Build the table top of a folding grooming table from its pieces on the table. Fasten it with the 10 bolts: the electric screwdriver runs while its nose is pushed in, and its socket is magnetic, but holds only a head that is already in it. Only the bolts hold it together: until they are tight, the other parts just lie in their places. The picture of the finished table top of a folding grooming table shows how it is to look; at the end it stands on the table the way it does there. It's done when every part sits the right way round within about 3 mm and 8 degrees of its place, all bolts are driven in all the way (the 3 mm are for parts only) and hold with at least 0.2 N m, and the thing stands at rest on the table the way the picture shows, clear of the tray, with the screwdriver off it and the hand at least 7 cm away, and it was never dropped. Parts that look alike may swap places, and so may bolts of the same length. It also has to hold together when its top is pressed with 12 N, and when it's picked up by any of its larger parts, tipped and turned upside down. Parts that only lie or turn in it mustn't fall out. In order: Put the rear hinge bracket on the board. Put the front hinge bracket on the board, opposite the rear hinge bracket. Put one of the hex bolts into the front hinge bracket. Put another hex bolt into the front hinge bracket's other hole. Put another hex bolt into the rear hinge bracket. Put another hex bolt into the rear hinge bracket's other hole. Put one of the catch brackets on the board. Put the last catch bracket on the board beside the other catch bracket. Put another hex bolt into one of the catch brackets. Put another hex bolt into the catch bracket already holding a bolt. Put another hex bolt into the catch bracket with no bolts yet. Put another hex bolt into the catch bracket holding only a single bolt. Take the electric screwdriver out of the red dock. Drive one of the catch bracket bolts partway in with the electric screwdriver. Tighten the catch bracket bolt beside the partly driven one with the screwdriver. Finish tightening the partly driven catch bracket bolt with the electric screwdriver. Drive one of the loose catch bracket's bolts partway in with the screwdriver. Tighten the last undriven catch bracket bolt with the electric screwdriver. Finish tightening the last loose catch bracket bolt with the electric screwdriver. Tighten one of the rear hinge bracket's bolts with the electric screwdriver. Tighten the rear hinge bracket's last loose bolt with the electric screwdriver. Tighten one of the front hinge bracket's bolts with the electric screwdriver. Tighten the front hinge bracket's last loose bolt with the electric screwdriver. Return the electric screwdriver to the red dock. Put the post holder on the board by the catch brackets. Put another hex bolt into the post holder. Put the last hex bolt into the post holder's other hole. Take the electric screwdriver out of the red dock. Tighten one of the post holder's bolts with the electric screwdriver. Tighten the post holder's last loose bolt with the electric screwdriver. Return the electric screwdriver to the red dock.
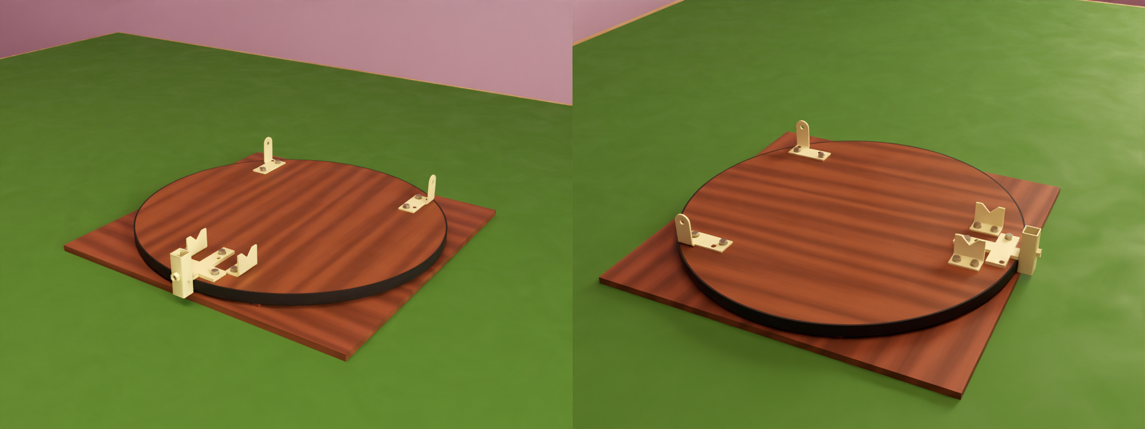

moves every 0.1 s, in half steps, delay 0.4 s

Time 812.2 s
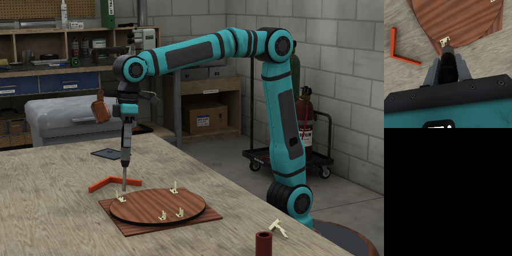C514 R445616670493600493525495403031

hold
hold
hold
hold
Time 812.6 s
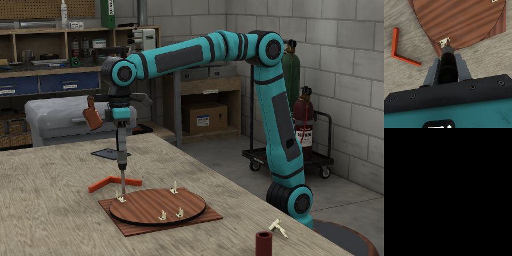C514 R443617668500600499524499403031

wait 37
R502500502
R501504504
R501506504
R502506502
R502506502
R502506502
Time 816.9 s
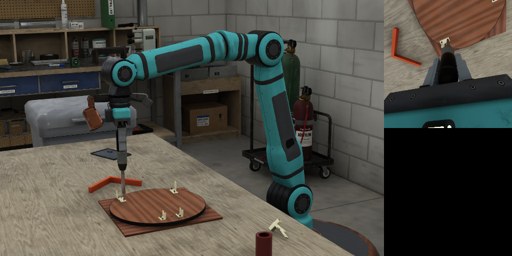C514 R443618668499600499524499403031

R502506502
R502504502
R502504500
R502502500
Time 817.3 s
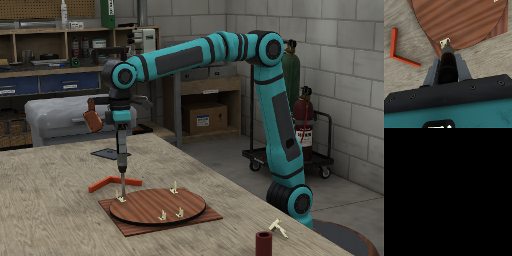C514 R443620668499600499525499403031

R500502500
R500500500
R500502500
R500504500
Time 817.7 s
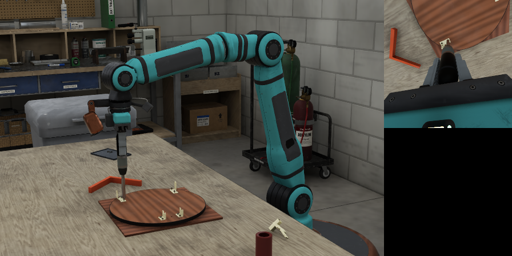C514 R443621668499600499525499403031

R502502502
R502506502
R502506502
R502506502
